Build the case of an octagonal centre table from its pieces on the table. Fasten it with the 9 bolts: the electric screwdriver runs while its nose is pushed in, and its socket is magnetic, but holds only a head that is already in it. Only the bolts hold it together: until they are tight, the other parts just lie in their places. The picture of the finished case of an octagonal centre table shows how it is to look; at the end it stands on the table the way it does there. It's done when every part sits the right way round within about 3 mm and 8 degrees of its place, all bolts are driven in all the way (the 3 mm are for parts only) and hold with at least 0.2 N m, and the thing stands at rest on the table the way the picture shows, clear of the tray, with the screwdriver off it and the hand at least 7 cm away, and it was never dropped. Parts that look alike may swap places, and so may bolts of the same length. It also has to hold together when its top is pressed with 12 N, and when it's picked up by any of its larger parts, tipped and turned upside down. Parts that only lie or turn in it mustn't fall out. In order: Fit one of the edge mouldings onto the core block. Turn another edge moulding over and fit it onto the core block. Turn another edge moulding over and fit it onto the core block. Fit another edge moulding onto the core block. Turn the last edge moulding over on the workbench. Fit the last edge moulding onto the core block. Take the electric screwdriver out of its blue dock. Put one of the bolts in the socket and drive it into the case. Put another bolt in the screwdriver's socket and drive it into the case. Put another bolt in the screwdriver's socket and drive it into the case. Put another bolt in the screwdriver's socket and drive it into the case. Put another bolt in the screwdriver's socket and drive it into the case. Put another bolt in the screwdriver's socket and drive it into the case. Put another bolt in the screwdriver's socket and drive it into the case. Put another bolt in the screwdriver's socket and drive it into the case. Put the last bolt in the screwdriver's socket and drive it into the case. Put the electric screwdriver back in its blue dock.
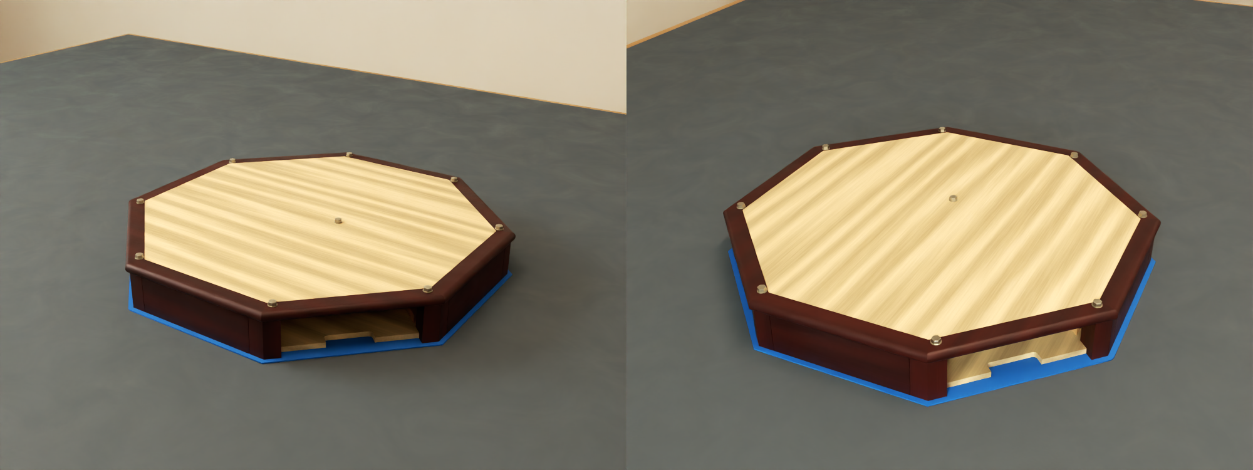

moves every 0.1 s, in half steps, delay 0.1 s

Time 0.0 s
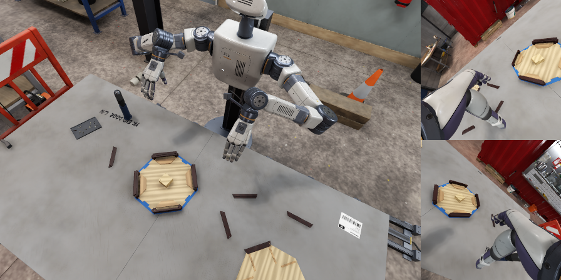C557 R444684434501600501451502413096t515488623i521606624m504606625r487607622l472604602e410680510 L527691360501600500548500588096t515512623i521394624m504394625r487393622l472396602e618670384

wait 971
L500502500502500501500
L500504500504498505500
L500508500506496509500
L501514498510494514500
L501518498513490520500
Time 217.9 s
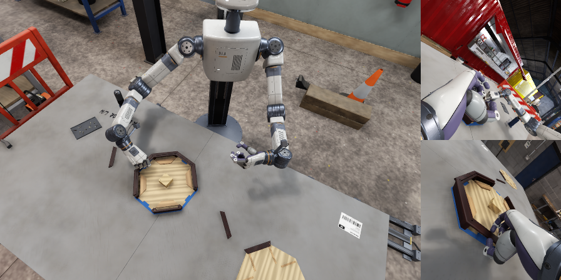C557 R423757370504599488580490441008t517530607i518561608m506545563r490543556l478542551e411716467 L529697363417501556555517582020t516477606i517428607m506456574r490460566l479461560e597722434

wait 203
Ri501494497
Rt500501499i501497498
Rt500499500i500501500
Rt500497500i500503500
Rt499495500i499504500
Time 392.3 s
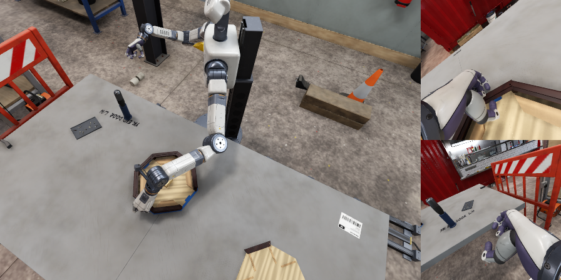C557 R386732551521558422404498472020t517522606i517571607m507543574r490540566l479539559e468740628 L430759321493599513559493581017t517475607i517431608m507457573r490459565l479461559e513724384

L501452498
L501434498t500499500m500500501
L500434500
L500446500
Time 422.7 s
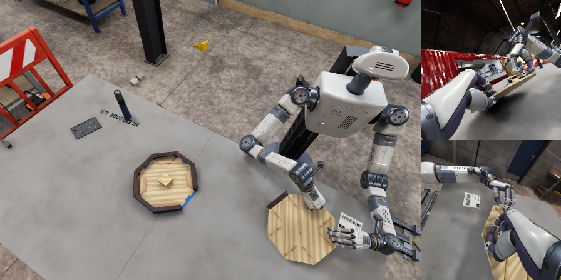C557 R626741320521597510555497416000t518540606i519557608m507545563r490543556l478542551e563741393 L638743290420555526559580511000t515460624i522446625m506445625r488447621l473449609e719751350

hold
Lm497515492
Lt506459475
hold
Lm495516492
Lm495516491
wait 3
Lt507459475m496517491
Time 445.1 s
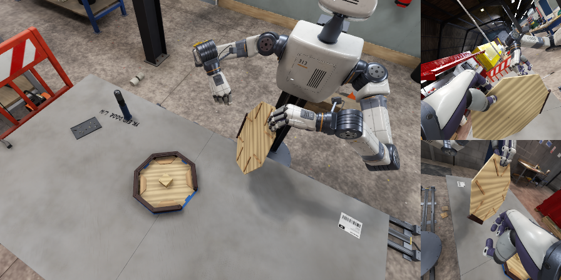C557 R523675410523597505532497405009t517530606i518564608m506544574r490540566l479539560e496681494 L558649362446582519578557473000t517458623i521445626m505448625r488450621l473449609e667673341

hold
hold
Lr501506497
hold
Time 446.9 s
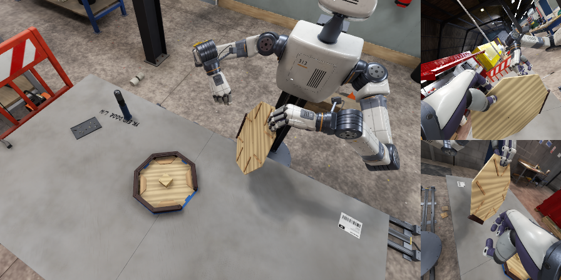C557 R523675410523597505532497405009t517530606i518564608m506544574r490540566l479539560e496681494 L558649362446582518578557473000t517458623i521445626m504448624r488451620l473449609e667673341

hold
hold
Lm500511494
hold
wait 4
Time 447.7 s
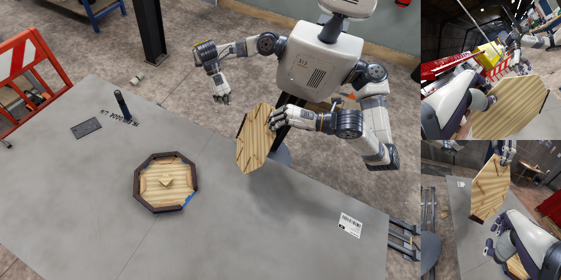C557 R523675410523597505532497405009t517530606i518564608m506544574r490540566l479539560e496681494 L558649362446582518578557473000t516458623i521445626m504448625r488451620l473449609e667673341

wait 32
Lt496465479
hold
hold
hold
hold
hold
hold
Lt497465480
hold
hold
hold
hold
hold
hold
hold
hold
hold
hold
hold
hold
hold
hold
hold
hold
hold
hold
hold
hold
hold
hold
hold
hold
L501502496499502497500i497529483
L503510485496508492500
L503520473493512486500
L506530461491518477500
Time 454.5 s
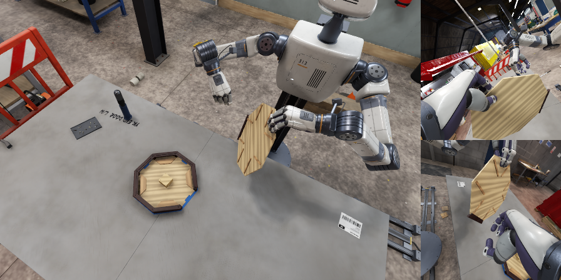C557 R523675410523597505532497405009t517530606i518564608m506544574r490540566l479539560e496681494 L558650361450584519579554470000t516458623i521445626m504448625r488451621l473449609e666672341

L507536452489520473500
L510540449485522471500
L509542451484522473500
L509542451484524473500
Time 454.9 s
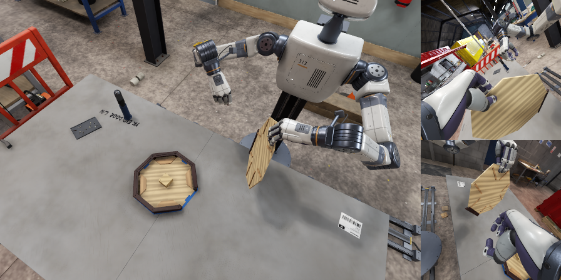C557 R523675410523597505532497405009t517530606i518564608m506544574r490540566l479539560e496681494 L561658351468593517582536455000t516458623i521445626m504448625r488451621l473449609e662667340

L510540452483524475500
L511540450481522474500
L510538452479522474500
L509538453478522476500
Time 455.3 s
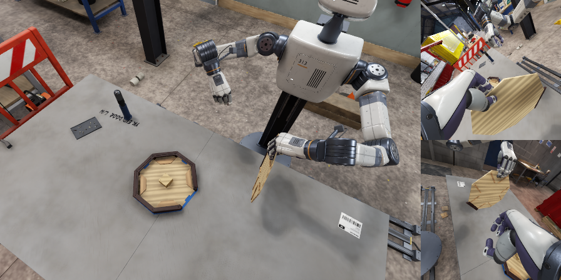C557 R523675410523597505532497405009t517530606i518564608m506544574r490540566l479539560e496681494 L564667341487599509578516439000t516459624i521445625m504448625r488451621l473449609e655661340

L510540456478524476500t497464479
L510542456478522476500
L511540454477522477500
L511540454477522480500i497528484
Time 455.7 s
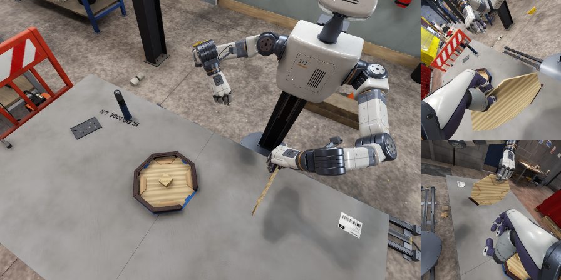C557 R523675410523597505532497405009t517530606i518564608m506544574r490540566l479539560e496681494 L567676331504600495568494427000t516459624i521446625m504448625r488451620l473449609e648655341

L511542454474524481500e474474507
L510540456473522482500e481468504
L510540456473522482500
L511542457472522484500
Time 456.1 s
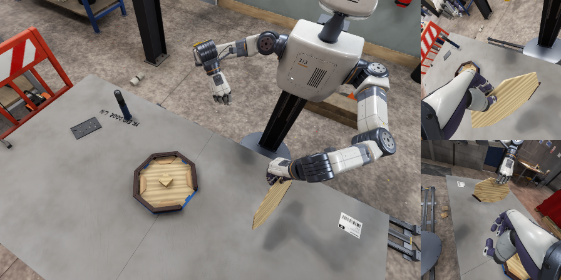C557 R523675410523597505532497405009t517530606i518564608m506544574r490540566l479539560e496681494 L570684321515596477554473420000t516459624i521446625m504448624r488451620l473449609e643650342

L510544456472524484500r501505498
L511542454471524486500
L511542454471522486500
L514544454470522487500
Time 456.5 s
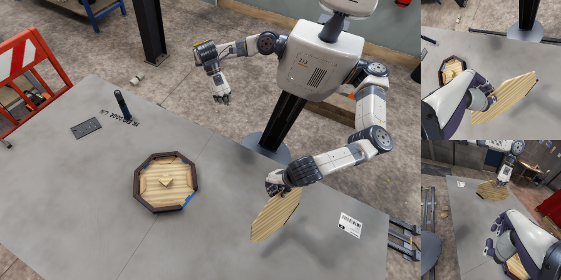C557 R523675410523597505532497405009t517530606i518564608m506544574r490540566l479539560e496681494 L572693311519588457537453420000t516460624i521446625m504448624r488451621l473449609e639649343

L513542458472520489500m501510494
L510534466477518492500t497462478i497526485
L508524477484512495500m500510495
L505512489492506497500
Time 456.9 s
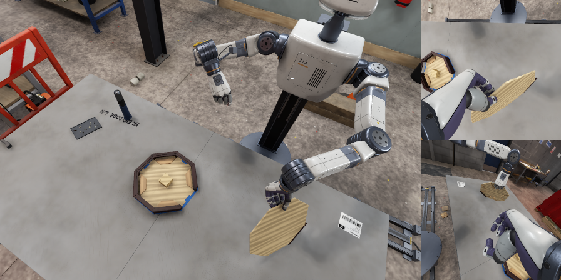C557 R523675410523597505532497405009t517530606i518564608m506544574r490540566l479539560e496681494 L575700302518578440523437425000t516460624i521447625m506448624r488451621l473449609e640651344

L502502497496502499500
Lm501509495
Lt498461477
hold
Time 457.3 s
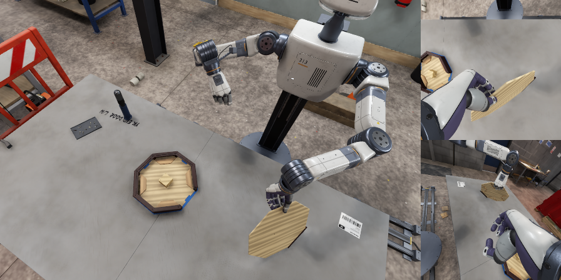C557 R523675410523597505532497405009t517530606i518564608m506544574r490540566l479539560e496681494 L575701301518576438521435427000t515460624i521447625m503449624r488451621l473449609e640652343

hold
hold
hold
hold
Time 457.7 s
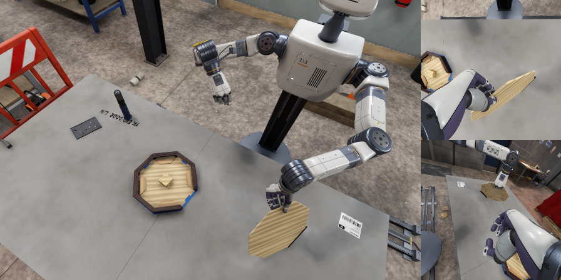C557 R523675410523597505532497405009t517530606i518564608m506544574r490540566l479539560e496681494 L575701301518576438522435427000t515460624i521447625m504448624r488451621l473449609e640652343

hold
hold
hold
hold
Lt499461477
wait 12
Lm501508496
hold
hold
Lr501506497
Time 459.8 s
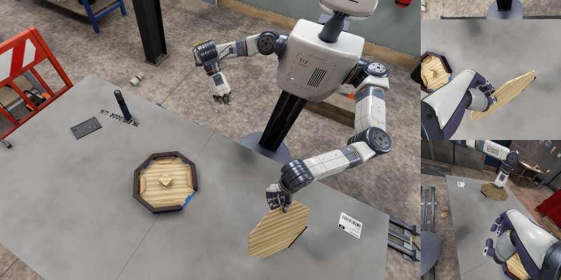C557 R523675410523597505532497405009t517530606i518564608m506544574r490540566l479539560e496681494 L575701301518576438522436427000t515460624i521447625m504448624r488451621l473449609e640652343

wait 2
L499510502
L497524505
L493540514
L490548529
L490560544r501505497
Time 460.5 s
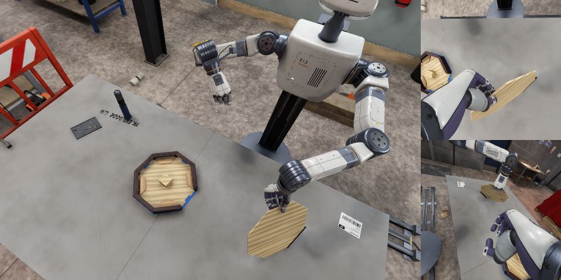C557 R523675410523597505532497405009t517530606i518564608m506544574r490540566l479539560e496681494 L574704302517576438522435427000t515461624i521448624m504449624r488451621l473449609e640654344

L493568555i497524486
L495576554
L499582549t502463480i497522488m501507497r500505497
L498586544t499481492i499511495m500504498r500503499
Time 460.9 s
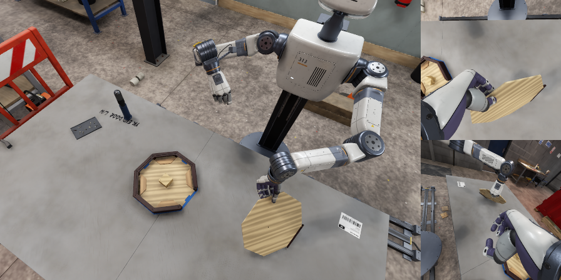C557 R523675411523597504532497405009t517530606i518564608m506544574r490540566l479539560e496681494 L570714314517576437521435427000t513461624i521448624m504448624r488449621l472449609e641661344

L492580545t500501500i500501500m500501500r500501500
L490584544t500503500i499499499m500498499r500499500l499499500e493538514
L491586535i499499499m500499499l500500499
L494592527r500499499l500499500
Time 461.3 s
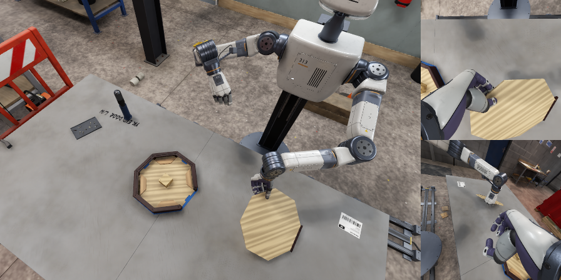C557 R523675410523597505532497405009t517530606i518564608m506544574r490540566l479539560e496681494 L569730323518576437521435427003t514464625i522446625m504447625r488449621l472448610e640669347

L498594521t500499500i500499500m500498500r501498500l500499500
L498588513t501512500i500485501m500485501r501488500l501481499
L497576508t501518499i500478500m500482501r500483501l503475498
L495558508t501512499i500484500m500488501l503484498
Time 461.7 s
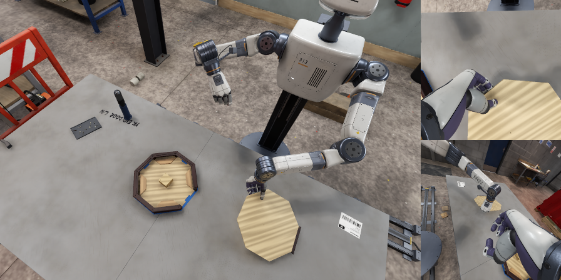C557 R523675410523597505532497405009t517530606i518564608m506544574r490540566l479539560e496681494 L568748328518576438521435427012t514468625i521441625m504442624r488444621l471440610e638678351

L496542509t501510500i500490500m500489501r499486500l504484497
L496526514t500504500i500497500r499489499l500495500
L496516521m500494500r499491499l498498501
L494506527r500495499l499502501
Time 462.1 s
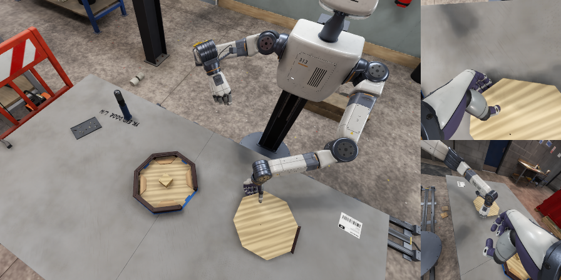C557 R523675410523597505532497405009t517530606i518564608m506544574r490540566l479539560e496681494 L567757329518576438521435427045t515483624i521423625m504425626r488423622l475417608e636682354

L491500535r500500501l499502501
L491500539r500503501
L489500538
L491500528
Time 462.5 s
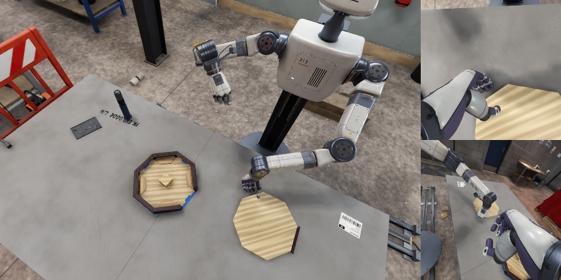C557 R523675410523597505532497405009t517530606i518564608m506544574r490540566l479539560e496681494 L566758336517576438522435427046t515484624i521422625m504423625r487420622l473419609e636683355

L496500514
hold
hold
hold
hold
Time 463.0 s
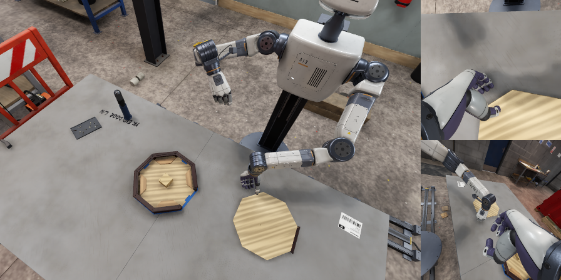C557 R523675410523597505532497405009t517530606i518564608m506544574r490540566l479539560e496681494 L565758339518576438522435427047t515484624i521422625m504423625r487422622l473420609e635684355

hold
hold
hold
hold
hold
hold
hold
hold
hold
hold
hold
hold
hold
hold
hold
hold
hold
hold
hold
hold
hold
hold
Lm501500500
hold
hold
hold
hold
Lm499500500
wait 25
Lm501499500
hold
hold
hold
hold
Lm499500500
hold
hold
hold
hold
hold
hold
L500500500
L498488506e499490494
L496472514
L500446514501496503500
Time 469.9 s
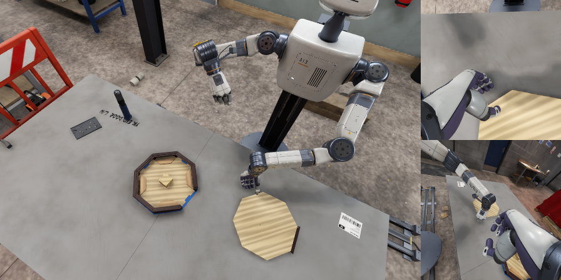C557 R523675410523597505532497405009t517530606i518564608m506544574r490540566l479539560e496681494 L565757340518576438522435427047t515484624i521422625m504423625r487422622l473420609e635683355

L511424505501488506500
L525414490500478507500
L535418483501468510500
L542424480501464513500
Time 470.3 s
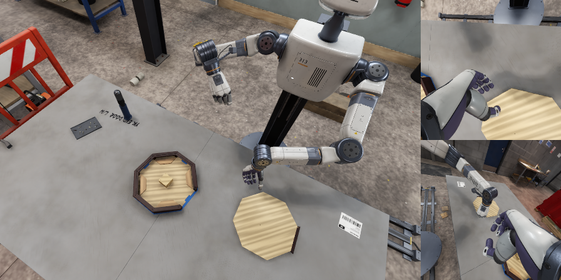C557 R523675410523597505532497405009t517530606i518564608m506544574r490540566l479539560e496681494 L566744341519577439529436429047t515484624i521422625m504423625r487422622l473420609e640679350

L545428479503464514500e564474468
L546426477503462514500
L545428479503462514500
L546428480503462514500
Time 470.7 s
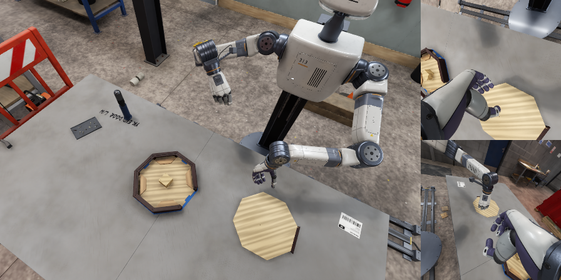C557 R523675410523597505532497405009t517530606i518564608m506544574r490540566l479539560e496681494 L575729337526580446551441438047t515484624i521422625m504423625r487422622l473420609e652674344

L548428481501464513500
L548428479501464513500
L546428480501462513500
L545430479501462513500
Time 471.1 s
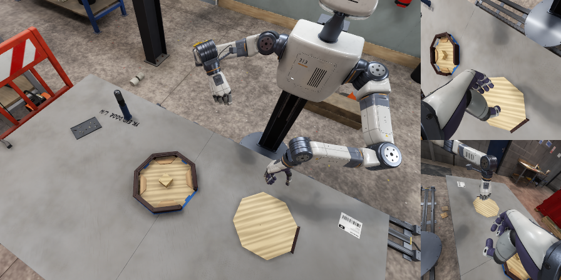C557 R523675410523597505532497405009t517530606i518564608m506544574r490540566l479539560e496681494 L584715334531583454571448453047t515484624i521422625m504423625r487422622l473420609e664670341

L545430479501464513500
L539440480501468513500
L533450483501474510500
L520470487501484506500
